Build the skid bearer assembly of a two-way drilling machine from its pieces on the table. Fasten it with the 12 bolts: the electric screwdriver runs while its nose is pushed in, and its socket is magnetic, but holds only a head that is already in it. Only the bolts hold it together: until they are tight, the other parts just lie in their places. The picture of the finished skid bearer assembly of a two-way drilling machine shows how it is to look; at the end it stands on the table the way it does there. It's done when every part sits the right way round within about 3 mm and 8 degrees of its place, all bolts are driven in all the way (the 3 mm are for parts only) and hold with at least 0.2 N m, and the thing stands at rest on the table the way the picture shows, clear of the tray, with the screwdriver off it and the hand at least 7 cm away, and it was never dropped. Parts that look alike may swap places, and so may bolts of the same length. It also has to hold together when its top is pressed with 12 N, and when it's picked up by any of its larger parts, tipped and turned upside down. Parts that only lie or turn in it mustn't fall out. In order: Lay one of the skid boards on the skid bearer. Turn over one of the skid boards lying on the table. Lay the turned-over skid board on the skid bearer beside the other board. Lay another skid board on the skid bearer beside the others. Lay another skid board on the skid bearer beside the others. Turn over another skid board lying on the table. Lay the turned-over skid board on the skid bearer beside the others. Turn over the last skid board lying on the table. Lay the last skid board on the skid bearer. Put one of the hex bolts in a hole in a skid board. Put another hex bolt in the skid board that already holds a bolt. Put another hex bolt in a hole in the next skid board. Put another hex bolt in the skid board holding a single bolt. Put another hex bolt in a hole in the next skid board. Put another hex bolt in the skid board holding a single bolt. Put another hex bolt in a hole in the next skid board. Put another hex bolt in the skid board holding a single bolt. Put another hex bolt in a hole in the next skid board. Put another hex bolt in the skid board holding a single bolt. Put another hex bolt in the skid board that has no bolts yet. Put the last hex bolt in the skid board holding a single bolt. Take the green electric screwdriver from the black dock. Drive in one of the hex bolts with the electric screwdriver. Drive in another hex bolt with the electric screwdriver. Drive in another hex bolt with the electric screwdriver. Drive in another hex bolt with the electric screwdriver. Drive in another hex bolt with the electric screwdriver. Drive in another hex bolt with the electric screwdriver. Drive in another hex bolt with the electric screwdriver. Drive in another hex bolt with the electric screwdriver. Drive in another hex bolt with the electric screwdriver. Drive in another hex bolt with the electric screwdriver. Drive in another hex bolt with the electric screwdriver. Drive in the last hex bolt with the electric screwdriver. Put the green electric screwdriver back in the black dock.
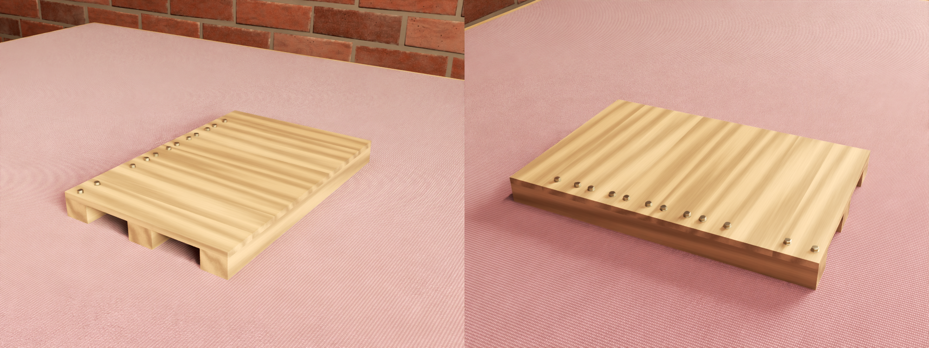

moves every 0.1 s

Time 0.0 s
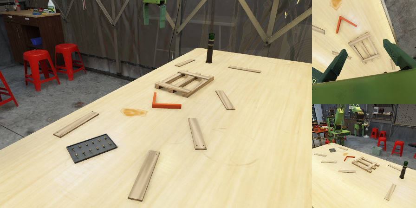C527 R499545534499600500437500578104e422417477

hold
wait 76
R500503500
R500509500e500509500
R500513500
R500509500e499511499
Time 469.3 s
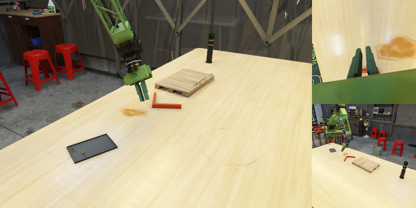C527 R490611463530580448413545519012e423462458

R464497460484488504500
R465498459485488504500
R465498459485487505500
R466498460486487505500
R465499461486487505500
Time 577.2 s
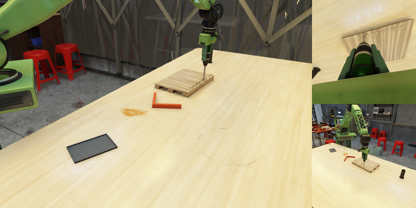C527 R568594557499600500440499420038e488458515

R500503500
hold
hold
hold
R500503499
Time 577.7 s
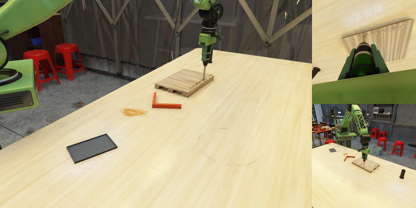C527 R568594557499600500440499420038e488458515

hold
hold
R500503500
hold
R500503500
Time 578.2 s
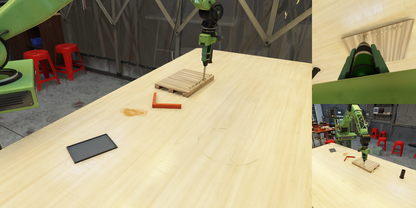C527 R568595557499600500440499420038e488458515

hold
R500504500
hold
hold
hold
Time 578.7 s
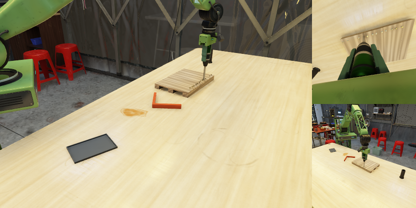C527 R568595557499600500440499420038e489458515

hold
hold
hold
R500504500
hold
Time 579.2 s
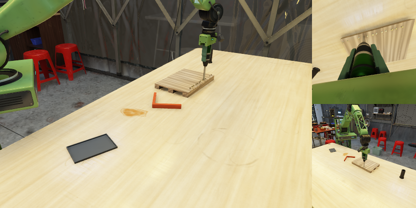C527 R568595557499600500440499420038e489458515

hold
hold
hold
hold
hold
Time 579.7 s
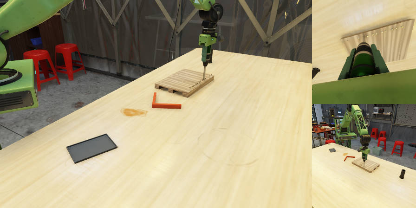C527 R568595557499600500440499420038e489459515

hold
hold
hold
hold
hold
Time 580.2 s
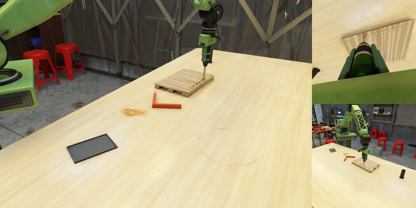C527 R568595557499600500440499420038e489459515

hold
hold
R500504499
hold
hold
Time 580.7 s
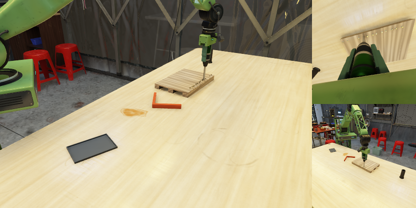C527 R568595557499600500440500420038e489458515

hold
hold
hold
hold
hold
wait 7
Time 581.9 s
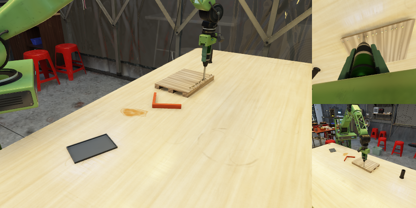C527 R568595557499600501440500420038e489458515

hold
hold
hold
hold
R500500500
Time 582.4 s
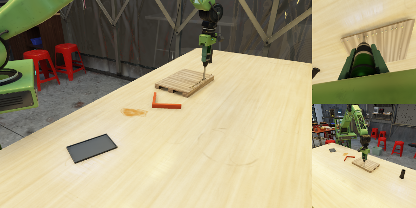C527 R568595557499600500440500420038e489459515

R499480500
R498463499
R495472495
R494498489
R497515492
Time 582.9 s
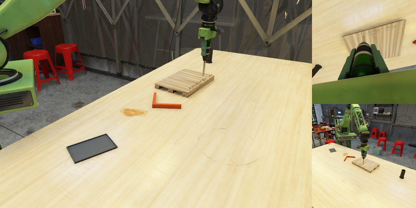C527 R566588554499600500440499420038e485452512

R498512496
R500506499
R500502499
hold
hold
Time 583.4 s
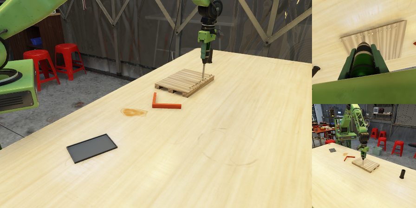C527 R566590554499600500440499420038e486453512

hold
hold
hold
hold
hold
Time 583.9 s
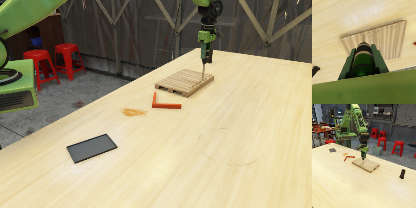C527 R566590554499600500440499420038e486453512

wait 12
R499500500
R498502500
R498503500
R499504500
R500504500
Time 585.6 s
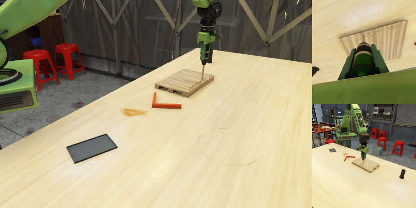C527 R566592554499600500440499420038e486454513

R500504500
R500504500
hold
hold
hold
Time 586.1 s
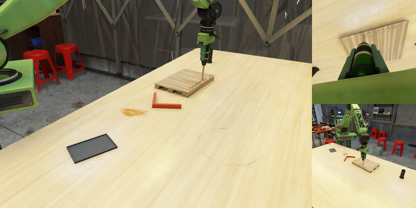C527 R566593554499600500440500420038e487454513

hold
R500503499
hold
R499503499
hold
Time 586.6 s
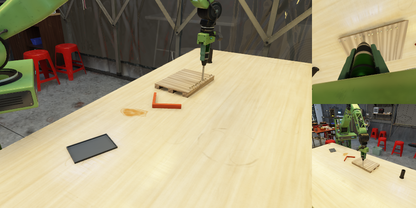C527 R566593554499600500440500420038e487454513

hold
R499502500
hold
R500503500
R500503500
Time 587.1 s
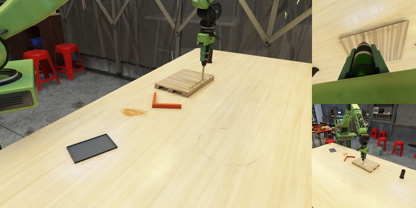C527 R566593554499600500440500420038e487455513

R499504500
R499504500
hold
R500504500
hold
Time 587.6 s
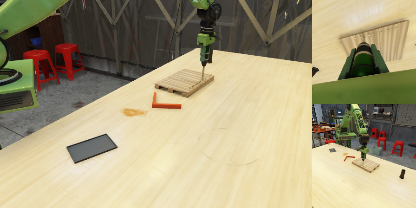C527 R566594554499600500440500420038e487455513

R499504500
hold
hold
hold
hold
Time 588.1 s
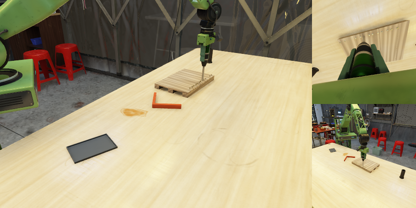C527 R566594554500600500440500420038e487455513

hold
hold
hold
hold
R499504500
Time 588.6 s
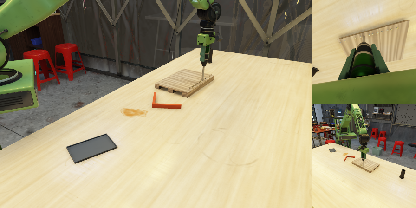C527 R566594554500600500440500420038e487455513

hold
hold
hold
hold
R499504500
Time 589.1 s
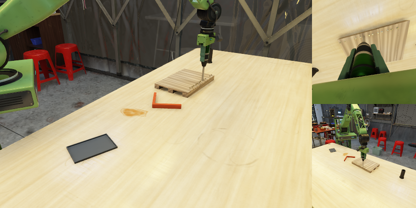C527 R566594554500600500440500420038e487455513

hold
hold
hold
R499504500
hold
